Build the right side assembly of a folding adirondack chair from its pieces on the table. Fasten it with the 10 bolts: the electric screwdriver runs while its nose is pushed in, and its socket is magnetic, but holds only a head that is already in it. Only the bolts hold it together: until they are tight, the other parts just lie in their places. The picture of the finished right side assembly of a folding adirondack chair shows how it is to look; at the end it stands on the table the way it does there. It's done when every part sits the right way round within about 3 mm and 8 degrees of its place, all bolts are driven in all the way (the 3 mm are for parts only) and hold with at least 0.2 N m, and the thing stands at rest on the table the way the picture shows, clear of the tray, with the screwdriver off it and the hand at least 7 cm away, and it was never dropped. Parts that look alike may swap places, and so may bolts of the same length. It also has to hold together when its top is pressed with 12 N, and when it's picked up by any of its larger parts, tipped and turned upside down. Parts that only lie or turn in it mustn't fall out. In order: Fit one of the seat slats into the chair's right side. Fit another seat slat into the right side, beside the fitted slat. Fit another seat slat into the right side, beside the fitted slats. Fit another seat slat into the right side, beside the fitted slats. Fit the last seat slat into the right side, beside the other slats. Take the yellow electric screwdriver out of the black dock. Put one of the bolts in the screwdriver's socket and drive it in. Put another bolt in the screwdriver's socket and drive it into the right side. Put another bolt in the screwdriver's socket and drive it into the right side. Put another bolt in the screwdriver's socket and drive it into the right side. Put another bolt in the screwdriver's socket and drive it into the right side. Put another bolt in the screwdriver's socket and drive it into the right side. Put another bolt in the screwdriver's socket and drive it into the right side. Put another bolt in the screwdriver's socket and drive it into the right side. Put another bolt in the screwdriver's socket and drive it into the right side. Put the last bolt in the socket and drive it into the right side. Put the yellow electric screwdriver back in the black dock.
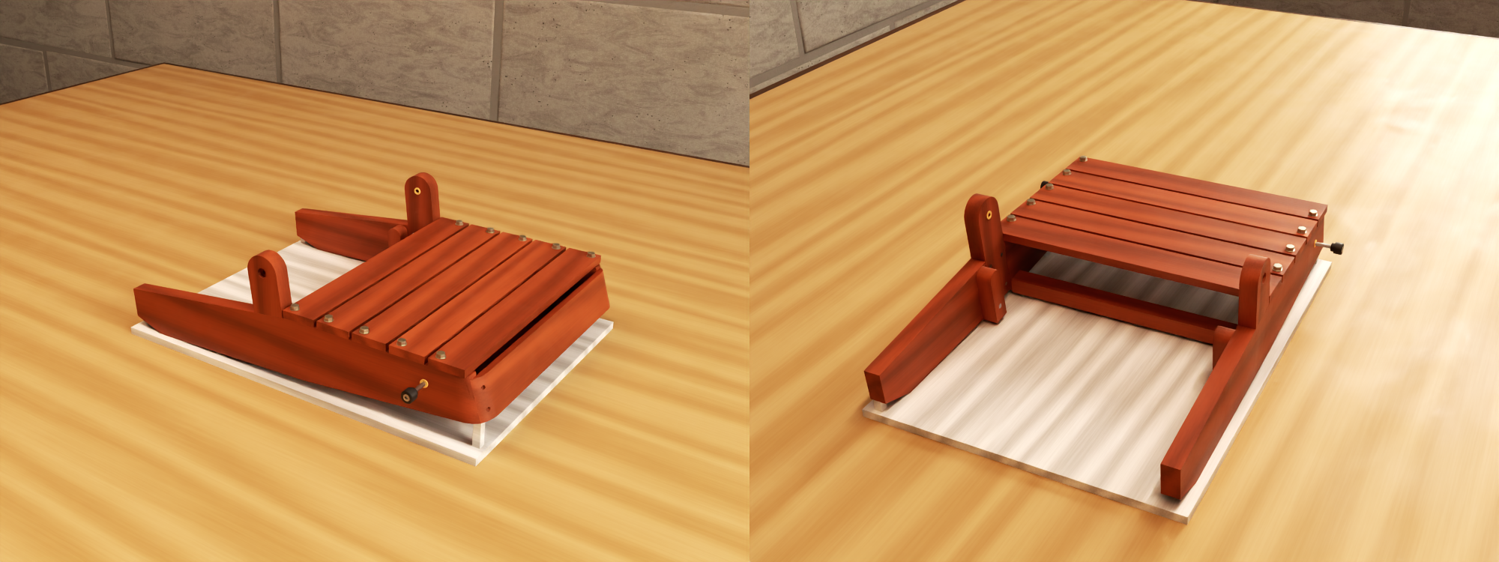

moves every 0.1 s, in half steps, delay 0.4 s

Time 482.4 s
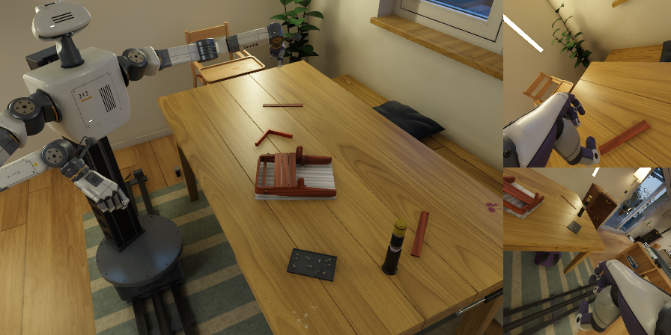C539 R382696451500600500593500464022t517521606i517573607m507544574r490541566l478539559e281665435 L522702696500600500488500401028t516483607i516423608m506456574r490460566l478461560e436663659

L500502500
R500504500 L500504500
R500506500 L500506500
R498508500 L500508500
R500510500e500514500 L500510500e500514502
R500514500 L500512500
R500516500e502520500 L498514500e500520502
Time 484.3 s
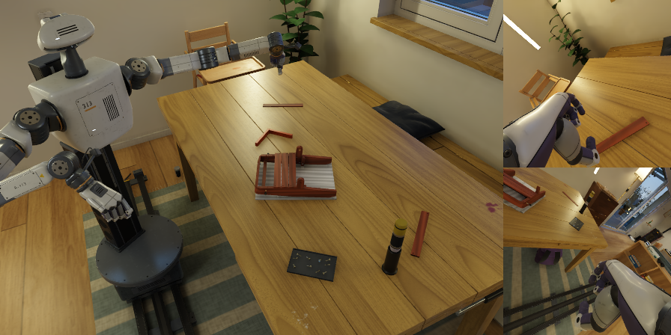C539 R382707451500600500593500464022t517521606i517573607m507544574r490541566l478539559e281676435 L522712696500600500488500401028t516483607i516423608m506456574r490460566l478461560e436673660

R500528500e500528500 L500530500
R500528500e500530500 L500528500
R500528500e500530500 L500526500
R500528500e500528500 L500526500
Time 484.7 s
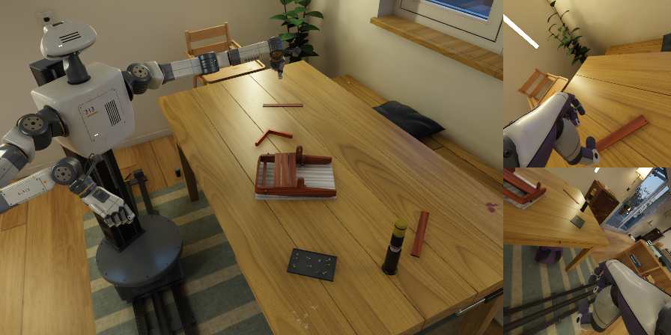C539 R382712451500600500593500464022t517521606i517573607m507544574r490541566l478539559e281681435 L522718696500600500488500401028t516483607i516423608m506456574r490460566l478461560e436679660

R500528500e500526500 L500526500
R500526500e500526500 L500526500
R500524500 L500524500
R500524500e500524500 L500524500e500522502
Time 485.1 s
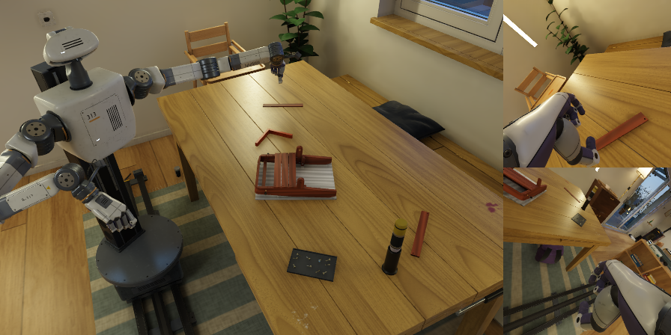C539 R382718451501600500593499464022t517521606i517573607m507544574r490541566l478539559e281687435 L522724696500600500488500401028t516483607i516423608m506456574r490460566l478461560e436685659

R498522500 L500522500
R500522500e500526498 L500522500e500526500
R500516500 L500516500
R500518500e502522500 L500518500e500520500
